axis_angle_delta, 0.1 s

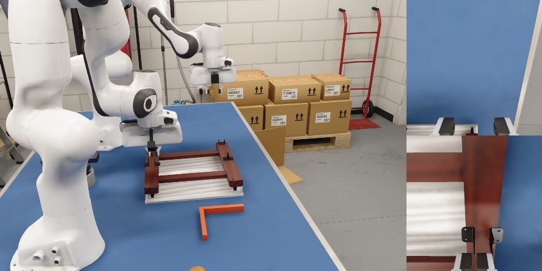R 263 -10 103, 1 2 -100, -100 1 -1, 6. L 530 391 198, 0 0 -100, 100 -1 0, 41. Camera 319 -1138 618, 9 92 -38, 99 -11 -3

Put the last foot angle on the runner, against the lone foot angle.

right position: 0.0 0.0 0.2; rotation: -0.75 0.65 0.07 0.3; gripper: 0.8
left position: 0.0 0.0 0.0
